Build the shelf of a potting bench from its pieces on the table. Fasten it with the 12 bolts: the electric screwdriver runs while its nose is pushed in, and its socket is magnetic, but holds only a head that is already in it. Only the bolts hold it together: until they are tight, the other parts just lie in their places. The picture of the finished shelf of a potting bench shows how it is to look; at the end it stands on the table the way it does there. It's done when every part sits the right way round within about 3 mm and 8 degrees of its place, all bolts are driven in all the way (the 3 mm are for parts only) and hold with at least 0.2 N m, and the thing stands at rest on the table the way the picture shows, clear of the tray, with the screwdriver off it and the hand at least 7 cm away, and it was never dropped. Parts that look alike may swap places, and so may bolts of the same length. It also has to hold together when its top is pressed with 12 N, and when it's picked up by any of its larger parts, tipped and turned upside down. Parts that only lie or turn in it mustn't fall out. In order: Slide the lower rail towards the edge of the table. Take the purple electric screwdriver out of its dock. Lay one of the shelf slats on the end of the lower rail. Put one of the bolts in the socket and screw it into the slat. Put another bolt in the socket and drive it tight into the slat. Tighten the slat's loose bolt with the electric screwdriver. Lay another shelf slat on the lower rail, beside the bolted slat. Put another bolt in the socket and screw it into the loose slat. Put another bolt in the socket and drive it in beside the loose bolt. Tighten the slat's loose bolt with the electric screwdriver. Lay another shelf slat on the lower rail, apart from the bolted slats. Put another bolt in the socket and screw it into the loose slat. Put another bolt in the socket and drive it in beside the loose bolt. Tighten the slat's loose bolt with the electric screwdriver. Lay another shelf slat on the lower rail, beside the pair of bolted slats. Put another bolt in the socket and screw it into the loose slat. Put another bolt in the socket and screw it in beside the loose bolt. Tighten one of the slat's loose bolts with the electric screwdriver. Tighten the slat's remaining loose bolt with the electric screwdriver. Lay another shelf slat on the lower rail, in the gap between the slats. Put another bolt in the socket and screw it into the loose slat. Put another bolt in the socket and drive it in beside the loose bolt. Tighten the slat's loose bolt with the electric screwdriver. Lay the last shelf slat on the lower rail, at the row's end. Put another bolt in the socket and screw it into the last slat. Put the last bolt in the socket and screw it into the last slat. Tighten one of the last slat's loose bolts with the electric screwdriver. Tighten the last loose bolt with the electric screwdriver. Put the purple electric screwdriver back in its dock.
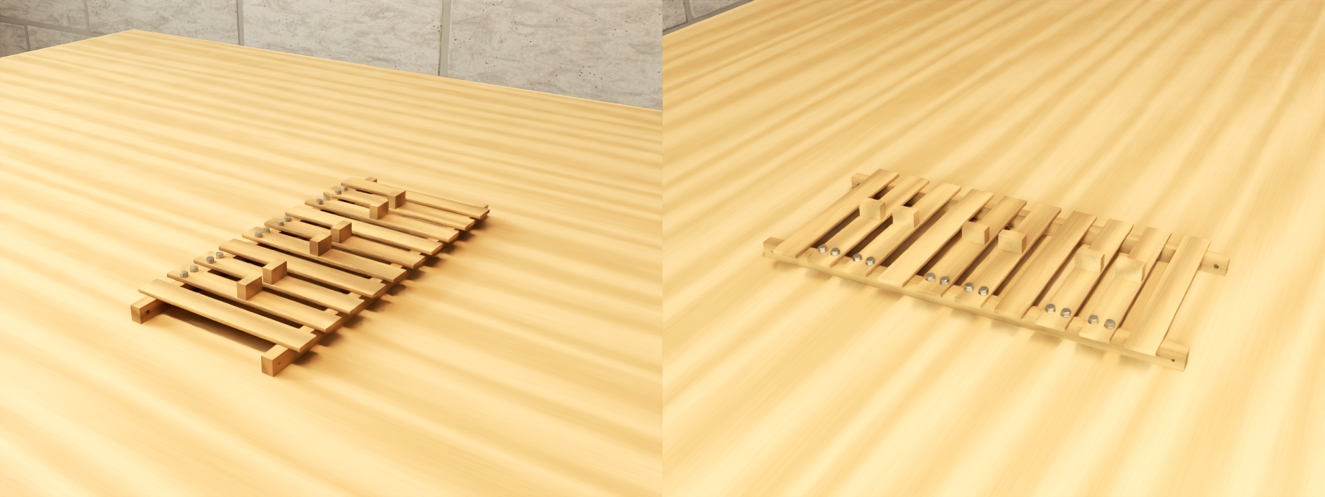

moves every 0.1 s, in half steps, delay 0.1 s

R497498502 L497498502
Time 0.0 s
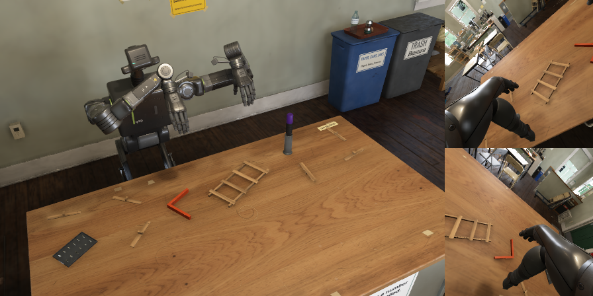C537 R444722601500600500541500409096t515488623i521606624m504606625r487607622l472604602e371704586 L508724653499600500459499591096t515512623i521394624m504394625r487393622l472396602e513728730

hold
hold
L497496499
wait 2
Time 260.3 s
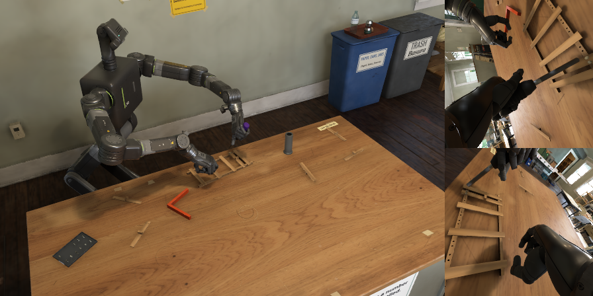C537 R465787593500600501600500497009t518530607i518565608m507543574r490540566l479539560e381713547 L517769632569570480547478586000t563403579i521466582m505472568r489473564l471455575e455727725

R447490448500542500500
R445494449500542500500
R443496450498540501500
R443496450498540501500
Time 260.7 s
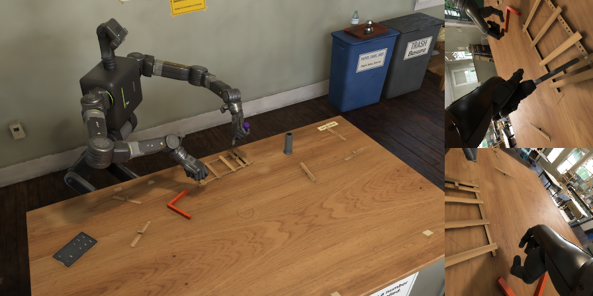C537 R454785582501600501595500468009t518530607i518565608m507543574r490540566l479539560e371713543 L517769632569570480547478586000t563403579i521466582m505472568r489473564l471455575e455727725

R443496450500542500500
R441496451500542500500
R441498454498540501500
R441500454499540503500
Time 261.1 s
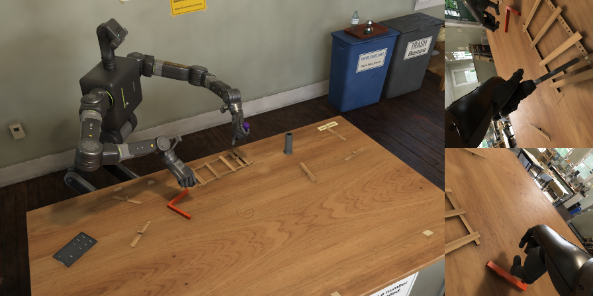C537 R443785572501600501582500443009t518530607i518565608m507543574r490540566l479539560e361714541 L517769632569570480547478586000t563403579i521466582m505472568r489473564l471455575e455727725

R443502450499542503500
R447502448500542500500
R450502446500542500500
R447504445500542500500
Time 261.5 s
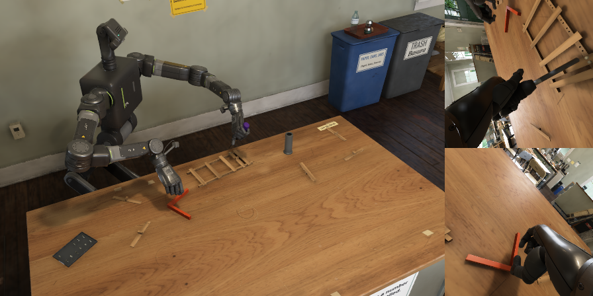C537 R432786562500600501563500422009t518530607i518565608m507543574r490540566l479539560e353714540 L517769632569570480547478586000t563403579i521466582m505472568r489473564l471455575e455727725

R445508444498540501500
R443510445498542501500
R444510447498542501500
R445508449500542500500
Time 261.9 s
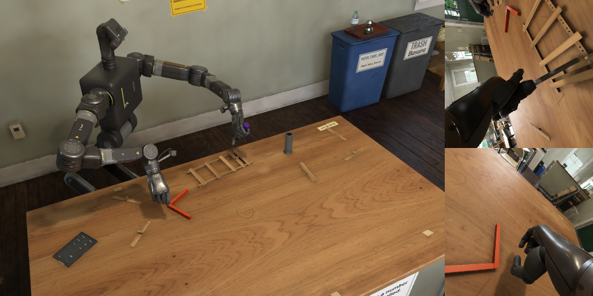C537 R422788550501600500539500408009t518530607i518565608m507543574r490540566l479539560e345713539 L517769632569570480547478586000t563403579i521466582m505472568r489473564l471455575e455727725

R445510449500542500500
R444512447500542500500
R445514449500540500500
R442516448498542501500
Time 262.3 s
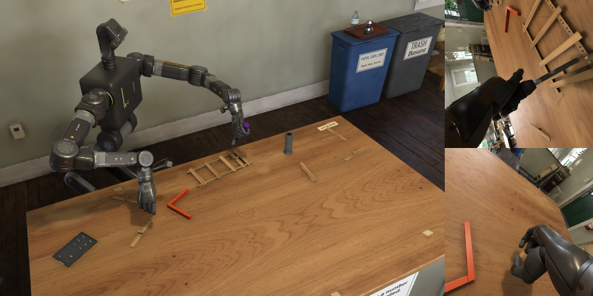C537 R411790540501600500511500401009t518530607i518565608m507543574r490540566l479539560e339713540 L517769632569570480547478586000t563403579i521466582m505472568r489473564l471455575e455727725

R443516450498542501500
R444518452500540500500
R447518452500538500500
R455516459500532500500
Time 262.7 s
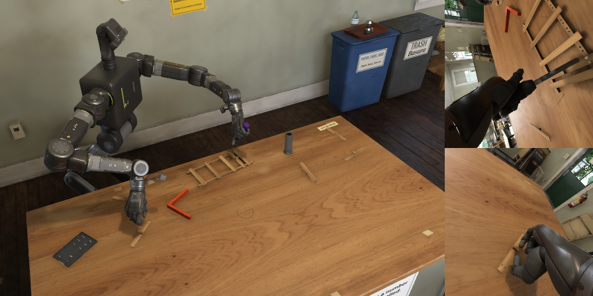C537 R401794529501600500483500401009t518530607i518565608m507543574r490540566l479539560e335712540 L517769632569570480547478586000t563403579i521466582m505472568r489473564l471455575e455727725

R469510470500524500500
R482506485500514500500
hold
hold
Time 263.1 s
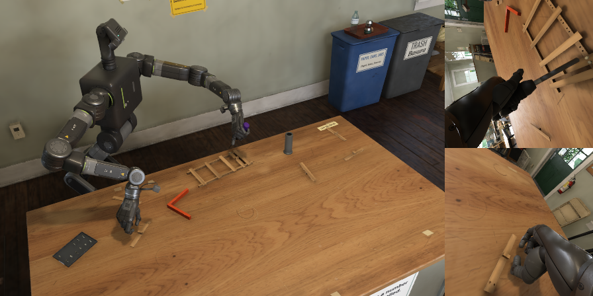C537 R394797523501600500466501406009t518530607i518565608m507543574r490540566l479539560e333712541 L517769632569570480547478586000t563403579i521466582m505472568r489473564l471455575e455727725

hold
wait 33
R499500503
R505508501
R511518503
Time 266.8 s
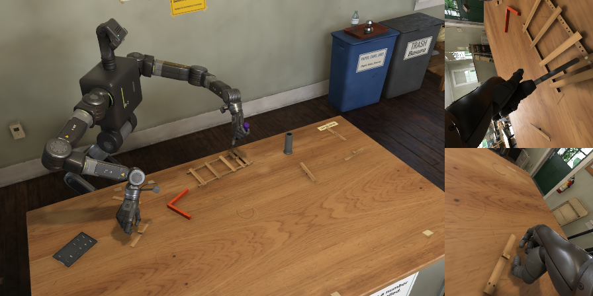C537 R394797523501600500465500406009t518530607i518565608m507543574r490540566l479539560e333712540 L517769632569570480547478586000t563403579i521466582m505472568r489473564l471455575e455727725

R517526506
R518526508
R514524508
R505518504
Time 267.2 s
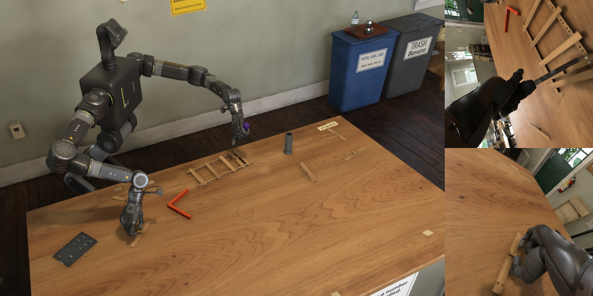C537 R397802523501600500465500406009t518530607i518565608m507543574r490540566l479539560e338714540 L517769632569570480547478586000t563403579i521466582m505472568r489473564l471455575e455727725

R499516503
R497512502
hold
R498500501
